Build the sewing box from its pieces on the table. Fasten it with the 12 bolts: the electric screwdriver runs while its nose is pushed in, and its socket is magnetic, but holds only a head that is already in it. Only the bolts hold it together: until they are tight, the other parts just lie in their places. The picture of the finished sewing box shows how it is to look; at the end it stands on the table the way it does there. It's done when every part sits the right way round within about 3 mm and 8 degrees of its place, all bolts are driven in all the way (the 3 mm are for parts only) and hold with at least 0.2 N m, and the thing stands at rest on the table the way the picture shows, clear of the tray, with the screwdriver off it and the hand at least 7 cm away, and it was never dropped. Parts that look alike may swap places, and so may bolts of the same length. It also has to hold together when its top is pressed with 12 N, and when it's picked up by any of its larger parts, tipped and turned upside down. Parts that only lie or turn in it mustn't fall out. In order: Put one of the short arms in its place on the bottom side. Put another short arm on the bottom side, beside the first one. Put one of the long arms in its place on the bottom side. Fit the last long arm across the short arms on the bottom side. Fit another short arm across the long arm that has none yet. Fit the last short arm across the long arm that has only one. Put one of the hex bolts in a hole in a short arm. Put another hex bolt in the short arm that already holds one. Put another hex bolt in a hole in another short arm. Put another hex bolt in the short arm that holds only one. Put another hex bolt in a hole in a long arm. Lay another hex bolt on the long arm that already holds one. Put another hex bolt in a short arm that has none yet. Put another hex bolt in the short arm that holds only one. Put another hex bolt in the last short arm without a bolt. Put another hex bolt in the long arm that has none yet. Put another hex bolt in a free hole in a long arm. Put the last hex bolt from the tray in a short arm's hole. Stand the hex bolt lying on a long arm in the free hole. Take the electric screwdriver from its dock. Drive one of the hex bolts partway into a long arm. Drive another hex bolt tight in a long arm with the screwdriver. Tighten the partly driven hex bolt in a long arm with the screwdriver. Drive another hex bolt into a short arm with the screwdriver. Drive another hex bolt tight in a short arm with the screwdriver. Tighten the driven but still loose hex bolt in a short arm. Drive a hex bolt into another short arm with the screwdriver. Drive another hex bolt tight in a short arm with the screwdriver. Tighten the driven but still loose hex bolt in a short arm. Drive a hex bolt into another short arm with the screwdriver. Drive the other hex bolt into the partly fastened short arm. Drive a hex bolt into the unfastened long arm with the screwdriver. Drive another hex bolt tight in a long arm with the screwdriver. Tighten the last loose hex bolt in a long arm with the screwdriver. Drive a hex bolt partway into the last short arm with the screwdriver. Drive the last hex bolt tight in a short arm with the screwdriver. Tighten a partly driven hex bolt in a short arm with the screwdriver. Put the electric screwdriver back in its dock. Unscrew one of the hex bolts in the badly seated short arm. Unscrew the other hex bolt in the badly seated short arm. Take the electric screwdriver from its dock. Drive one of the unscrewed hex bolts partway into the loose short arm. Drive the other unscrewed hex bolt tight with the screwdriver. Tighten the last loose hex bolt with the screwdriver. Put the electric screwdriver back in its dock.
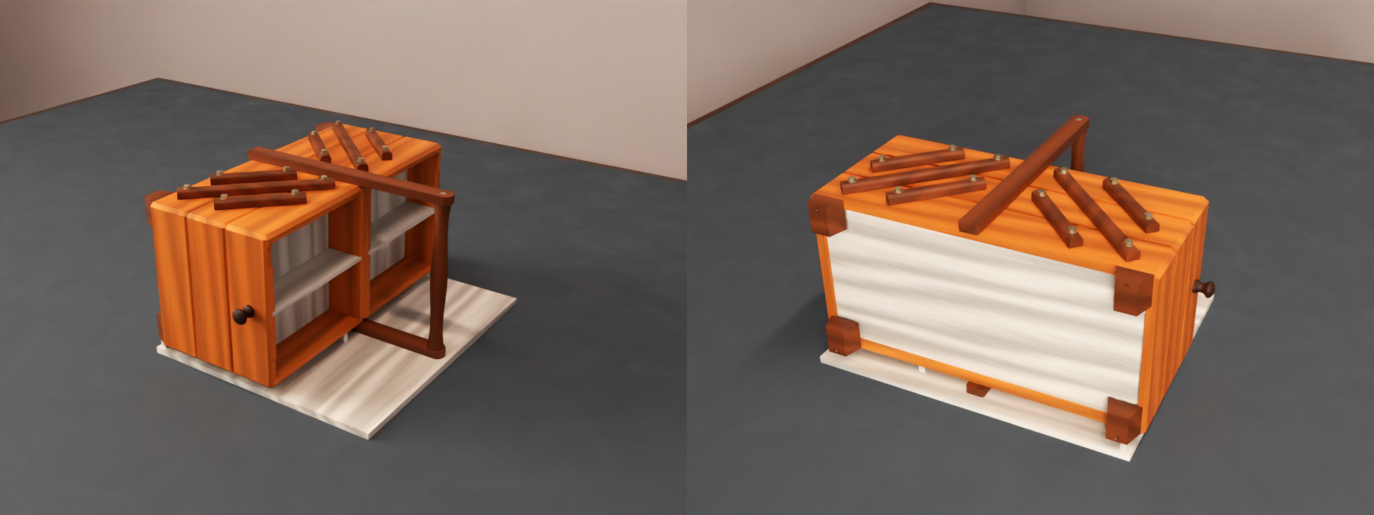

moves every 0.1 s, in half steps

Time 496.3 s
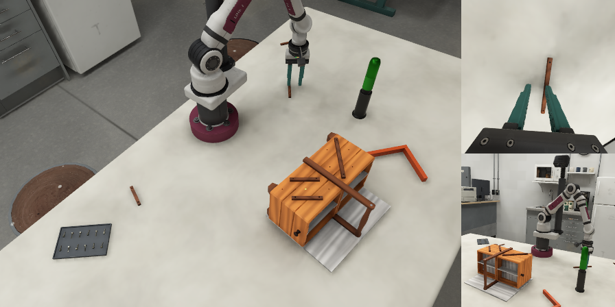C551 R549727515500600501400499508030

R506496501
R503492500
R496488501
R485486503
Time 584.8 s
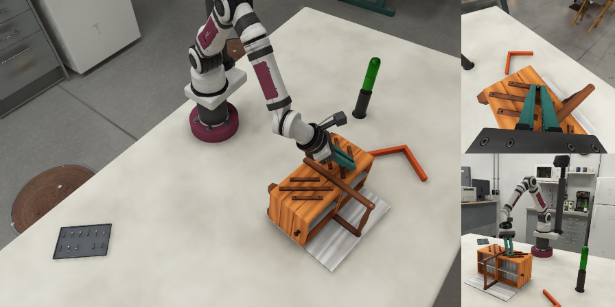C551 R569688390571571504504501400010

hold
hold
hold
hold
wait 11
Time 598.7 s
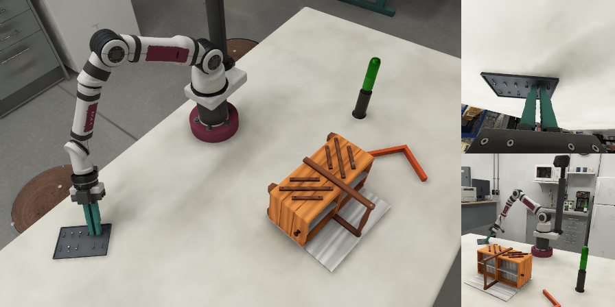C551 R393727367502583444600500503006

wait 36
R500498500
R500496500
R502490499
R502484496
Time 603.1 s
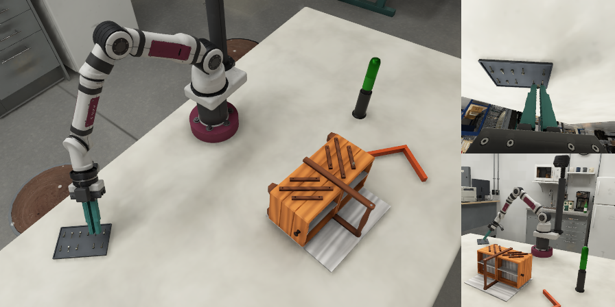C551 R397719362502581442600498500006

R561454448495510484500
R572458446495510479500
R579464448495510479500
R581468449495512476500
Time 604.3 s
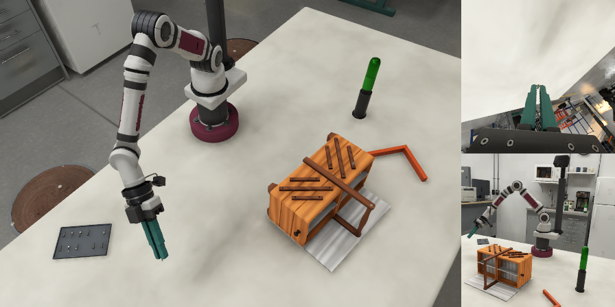C551 R452699335525574438584451476006

R600478482507508473500
R599478487509508471500
R601480496509508471500
R602480505510508473500
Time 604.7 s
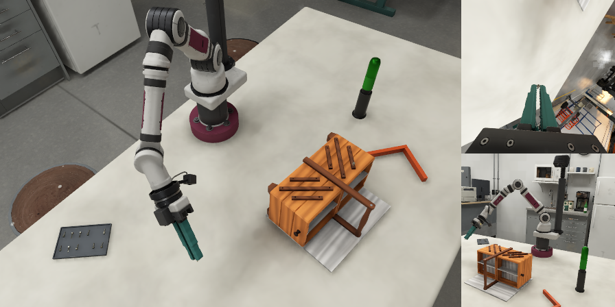C551 R474694333536572440571438467006

R603480509513508473500
R601484516516508474500
R598484520516508474500
R598480526517508473500
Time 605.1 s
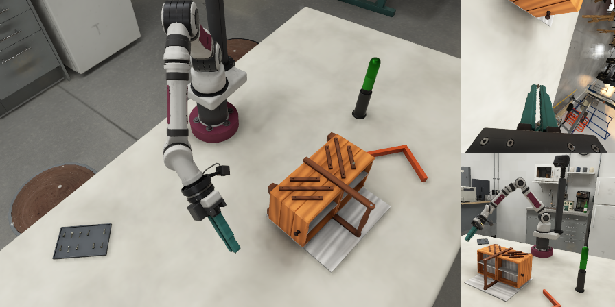C551 R495690336545571445556430455006

R599480532518508474500
R600480536520508476500
R599482542521508475500
R593484546523506474500
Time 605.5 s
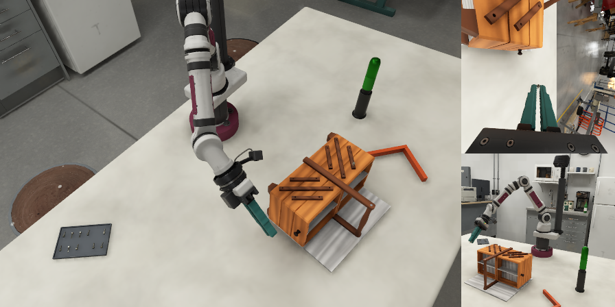C551 R517686343553569452539429442006

R587488553524506475500
R587490558526508478500
R586488561528508480500
R580486563528508480500
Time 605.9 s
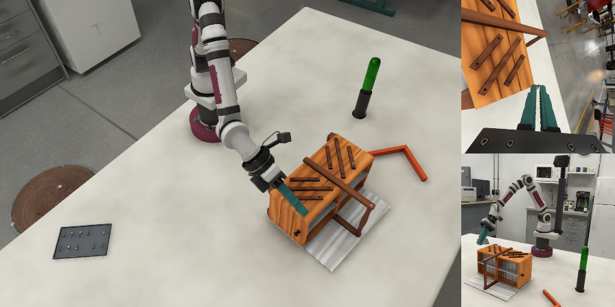C551 R535683355561568460524436427006

R575486567529506479500
R573486573530506481500
R569488578533508484500
R567488582534508485500
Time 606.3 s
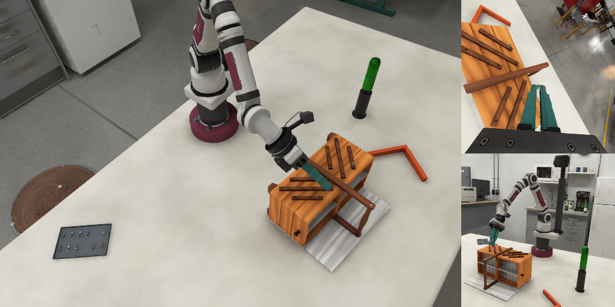C551 R551680371568568471511451413006

R564488585537508486500
R560492587538508487500
R556498588536508489500
R546508588539508492500
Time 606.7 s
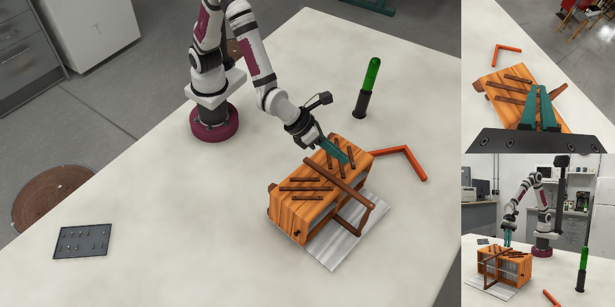C551 R564678389572567483501475403006

R535516579536506496500
R526522563530504498500
R516526545522504499500
R507524527514502499500
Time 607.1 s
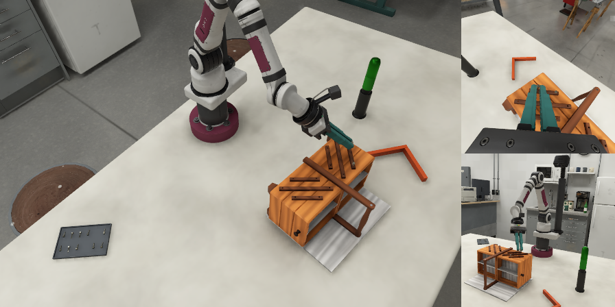C551 R569683402573569495496497400006

R504516512
R501508504503500500500
hold
hold
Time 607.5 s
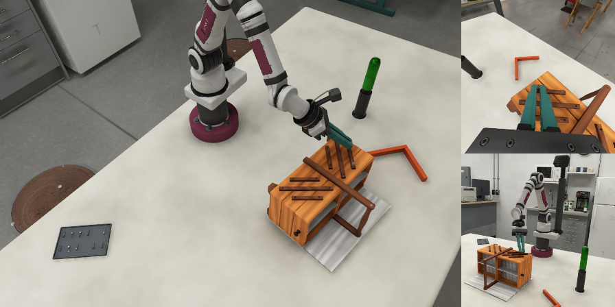C551 R570685404573569497496500400006

hold
hold
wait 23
R503502500494500499500
R503506500489500498500
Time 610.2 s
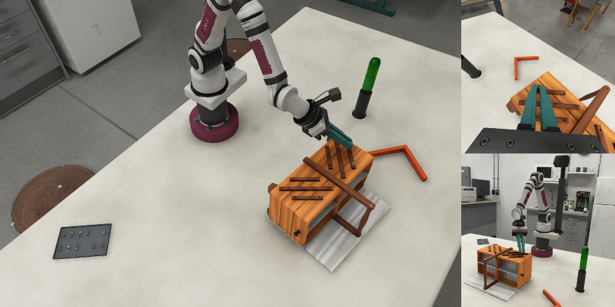C551 R570685404573568495496497400006

R500508500492500499500
R499506498
hold
hold
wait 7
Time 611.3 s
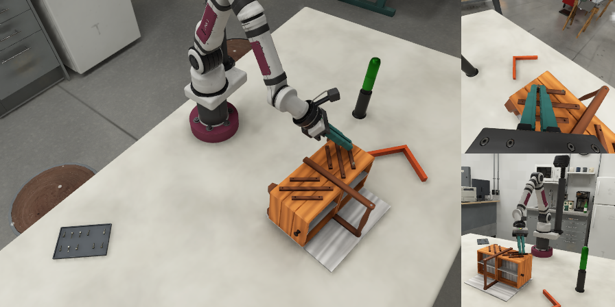C551 R570686404573568493496495400006

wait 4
R500500500499500498500
R501500502498500497500
R498500501496500495500
hold
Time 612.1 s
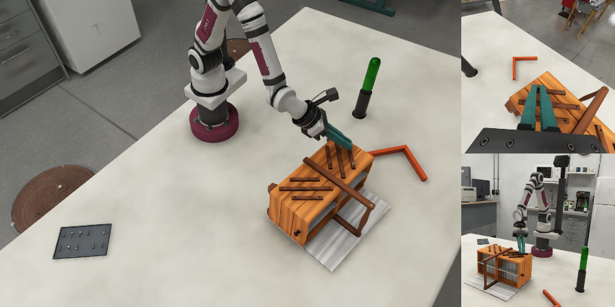C551 R570686404575566492496493400006

R500500500499500498500
hold
hold
hold
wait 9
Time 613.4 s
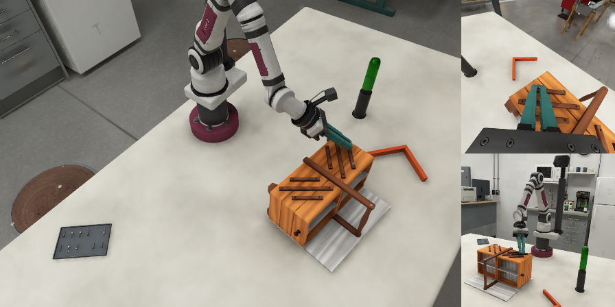C551 R570686404575566492496493400006

R499500498506500501500
R497500500508500501500
hold
hold
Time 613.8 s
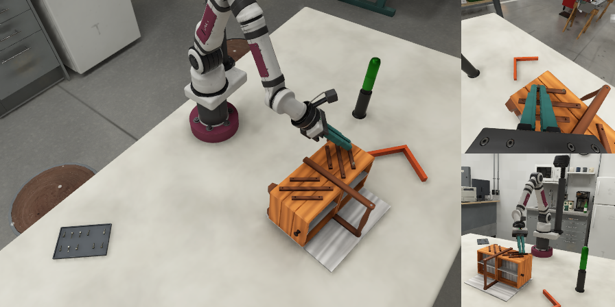C551 R570686404575566494496496400006

hold
hold
hold
hold
hold
hold
hold
hold
hold
hold
hold
hold
R500500497
R500500497502500499500
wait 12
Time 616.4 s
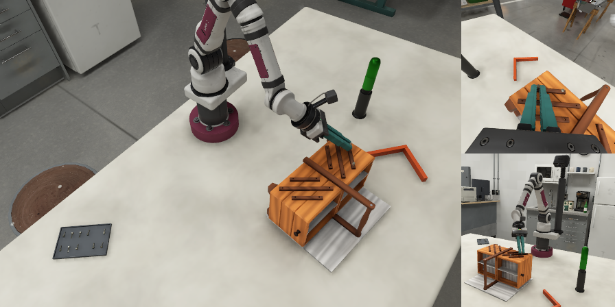C551 R570686404575566495496497400006

hold
hold
R501500502
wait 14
R500502500
R498508501
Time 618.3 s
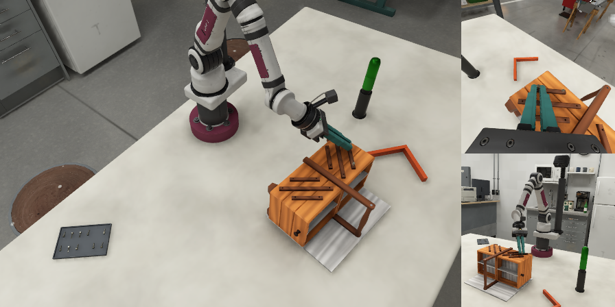C551 R570687404575566495496497400006

R498510501499500498500
R497508500496500498500
R498506501
hold
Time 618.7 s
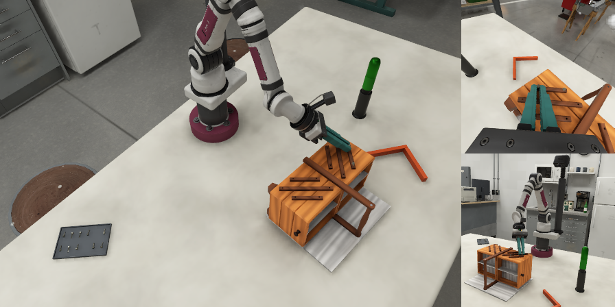C551 R569688404576565494496495400006

R501504502
hold
hold
hold
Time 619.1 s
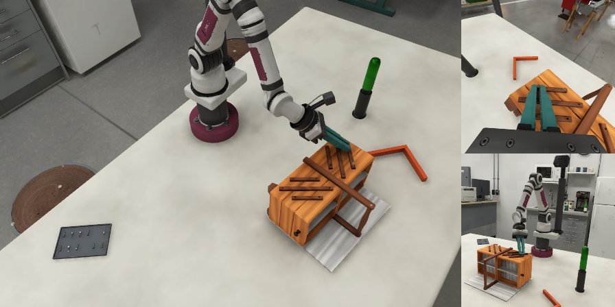C551 R569688404576565494496495400006

hold
hold
hold
hold
hold
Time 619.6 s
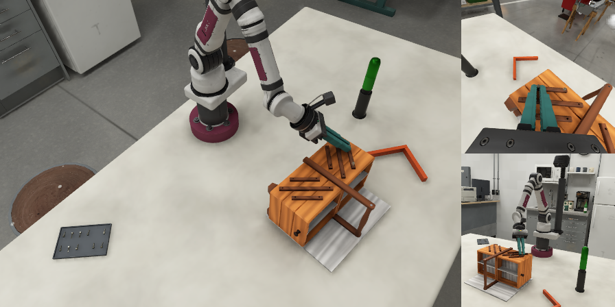C551 R569688404576565494496495400006

hold
hold
hold
hold
hold
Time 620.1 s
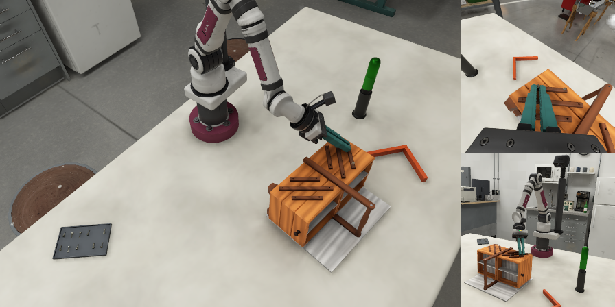C551 R569688404576565494496495400006

R502502499501500502500
R502502499502500503500
R502502499502500503500
hold
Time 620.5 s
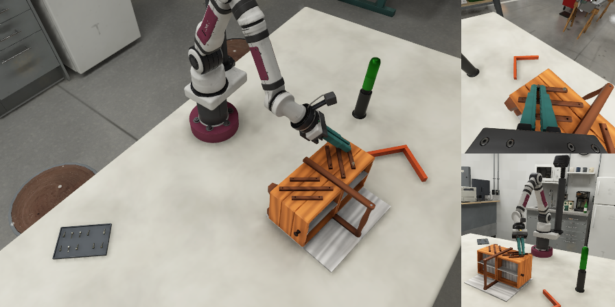C551 R569688404575566495496497400006

hold
hold
hold
hold
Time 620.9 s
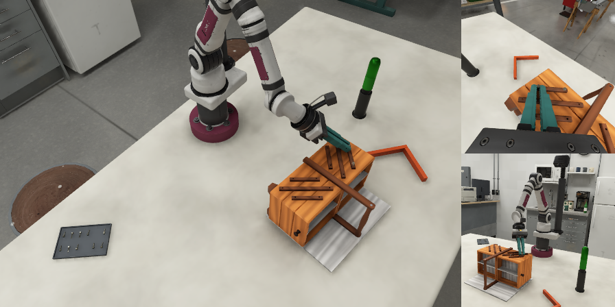C551 R569688404575566495496497400006

hold
hold
hold
hold
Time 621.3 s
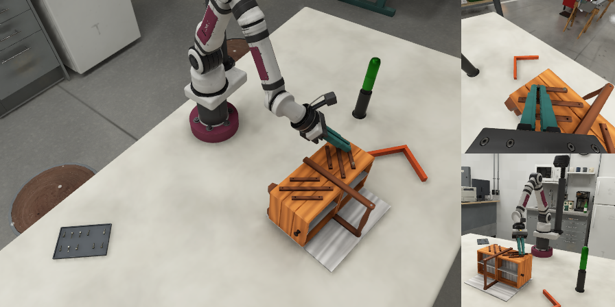C551 R569688404575566495496497400006

hold
hold
hold
hold
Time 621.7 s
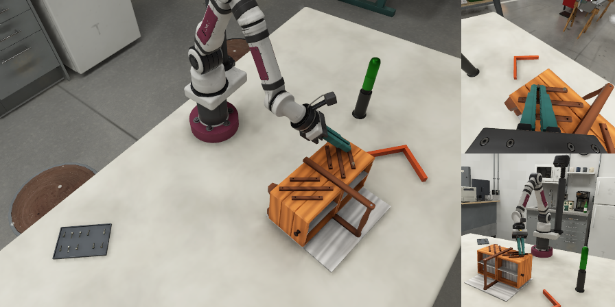C551 R569688404575566495496497400006

hold
hold
hold
hold
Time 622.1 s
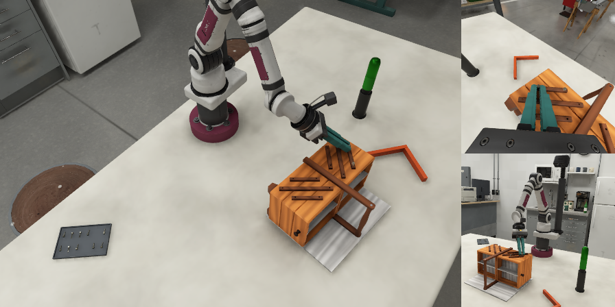C551 R569688404575566495496497400006

hold
hold
hold
hold
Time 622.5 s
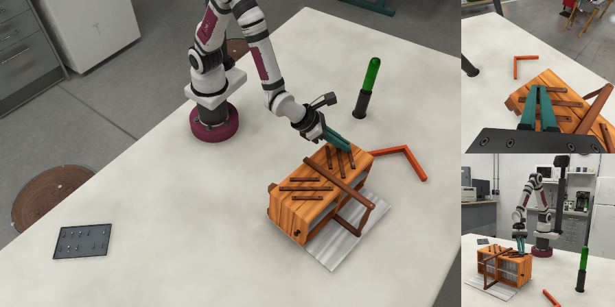C551 R569688404575566495496497400006

hold
hold
hold
hold
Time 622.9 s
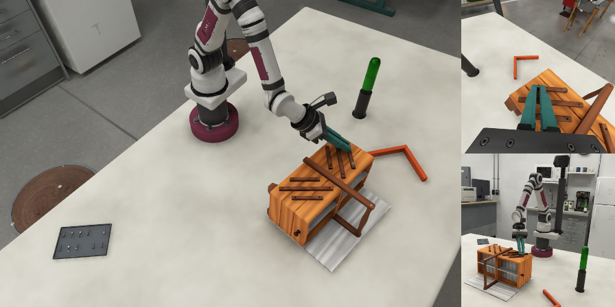C551 R569688404575566495496497400006

hold
hold
hold
R502502499500500500504
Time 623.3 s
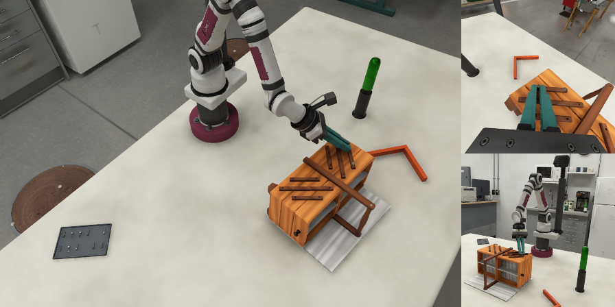C551 R569688404575566495496497400006

hold
hold
hold
hold
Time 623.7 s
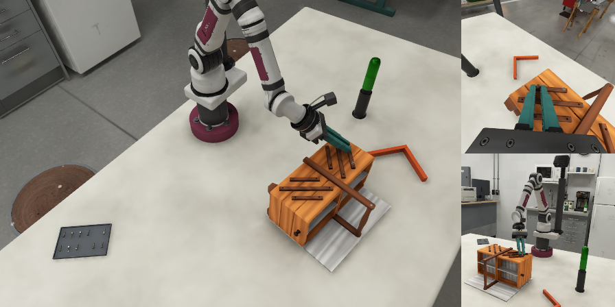C551 R569688404575566495496497400010

hold
hold
hold
hold
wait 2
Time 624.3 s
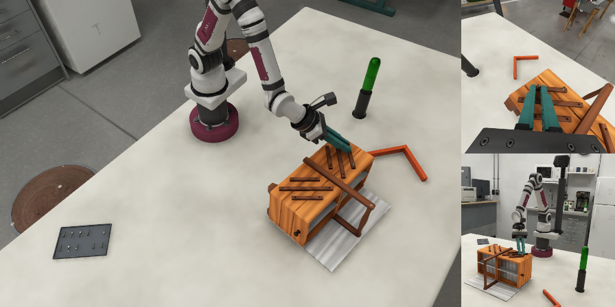C551 R570688404575566495496497400010

hold
hold
hold
hold
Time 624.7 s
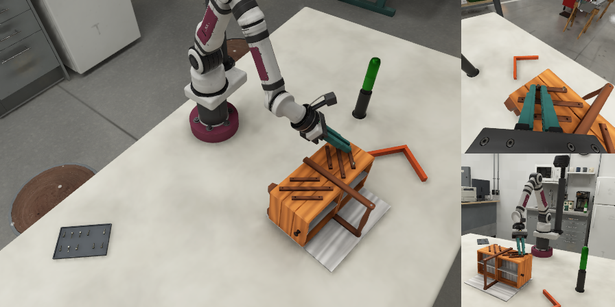C551 R570688404575566495496497400010

hold
hold
hold
hold
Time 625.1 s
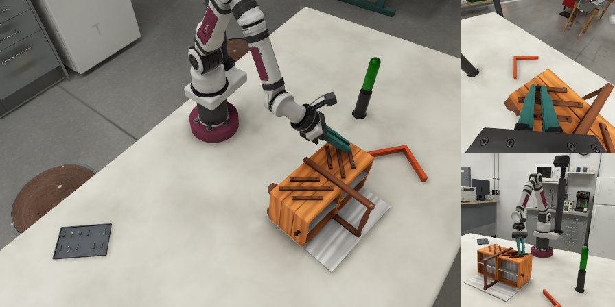C551 R570688404575566495496497400010

hold
hold
hold
hold
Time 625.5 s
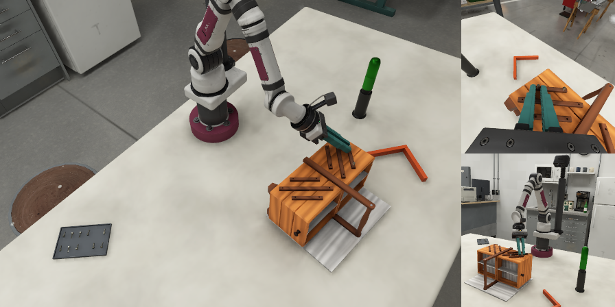C551 R570688404575566495496497400010

hold
hold
hold
hold
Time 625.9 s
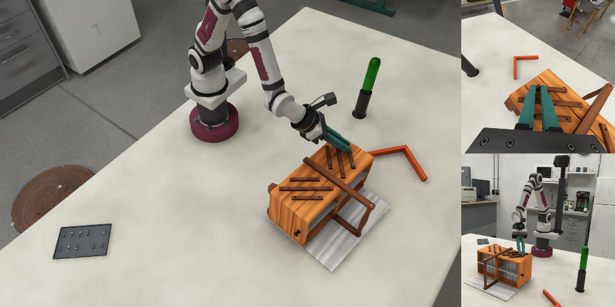C551 R570688404575566495496497400010

hold
hold
hold
hold
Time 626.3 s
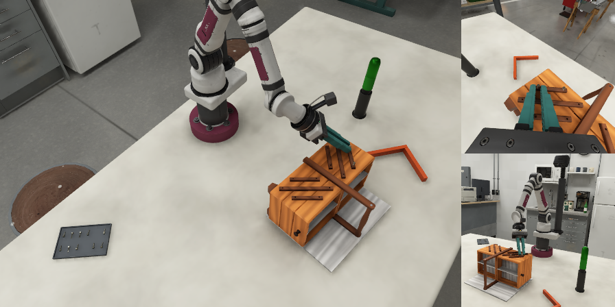C551 R570688404575566495496497400010

hold
hold
hold
hold
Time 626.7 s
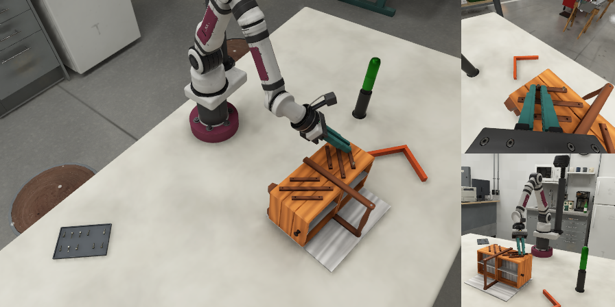C551 R570688404575566495496497400010

hold
hold
hold
hold
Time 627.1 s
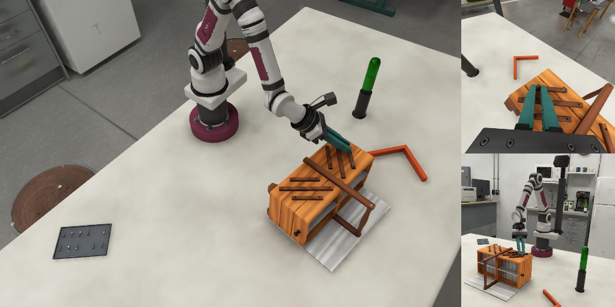C551 R570688404575566495496497400010

hold
hold
hold
hold
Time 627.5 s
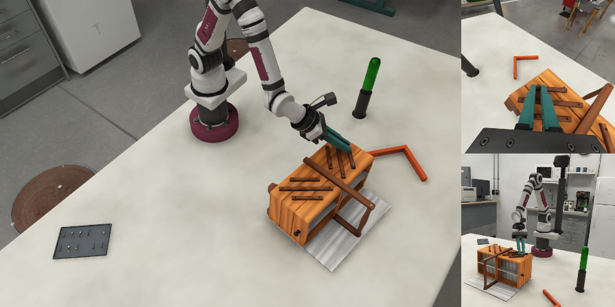C551 R570688404575566495496497400010

hold
hold
hold
hold
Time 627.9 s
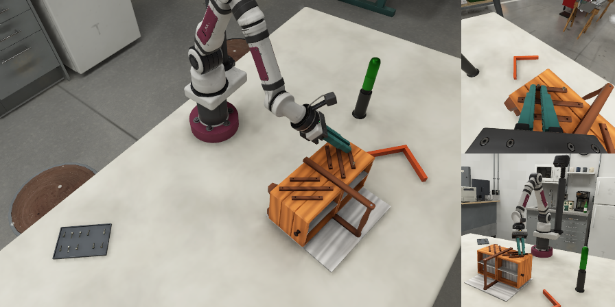C551 R570688404575566495496497400010

hold
hold
hold
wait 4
R502500499
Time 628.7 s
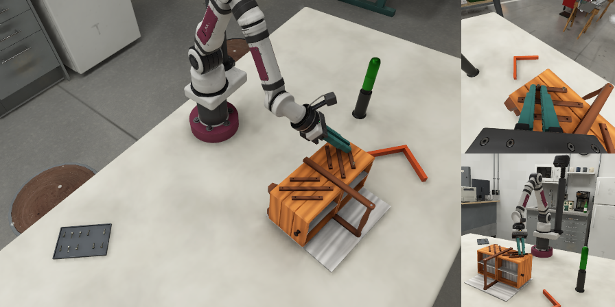C551 R570688404575566495496497400010

R500496500
R500490500
R500484497
R497478490496500501500
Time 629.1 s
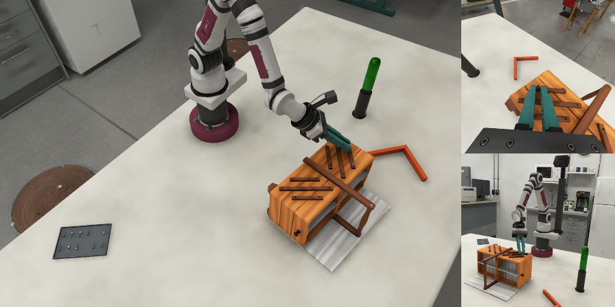C551 R570687404575566495496497400010

R492470479490498500500
R483470466483496500500
R471476449474496502500
R458484434468494503500
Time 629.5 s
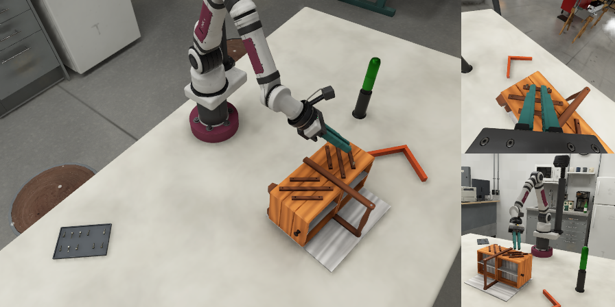C551 R566681397575566488498484401010

R446488425466492507500
R438492421464492511500
R434498419465494513500
R430504420466494515500
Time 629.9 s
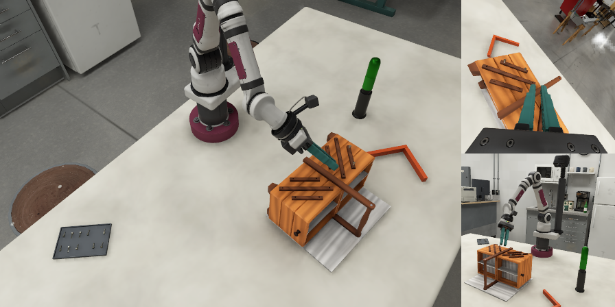C551 R553679380572566476506460408010

R426510425467494516500
R422510426468494518500
R421510429470492519500
R418512434471492521500
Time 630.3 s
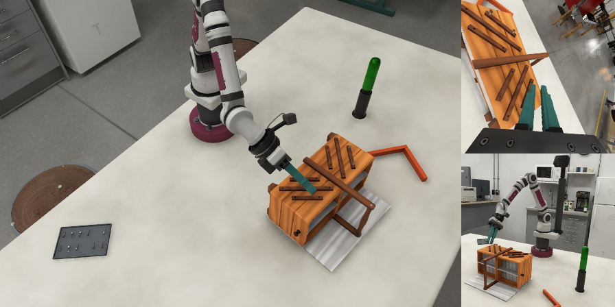C551 R537681365566567466517442420010

R411514438472494523500
R409516445474494522500
R405516450475492523500
R401518455476492525500
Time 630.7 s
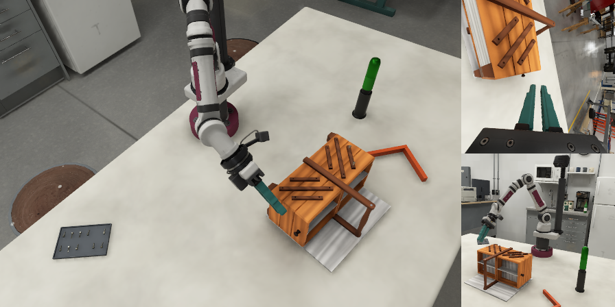C551 R518684353558569456532432434010

R400518461479492525500
R398518465479492525500
R397518471480492527500
R397518473482492526500
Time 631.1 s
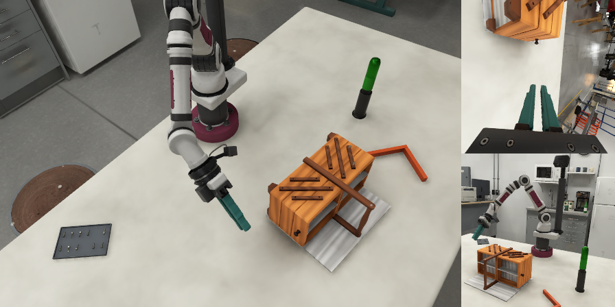C551 R499687347550571450546429447010

R392518477484492526500
R390516481486492528500
R392518487486492528500
R394520490487490527500
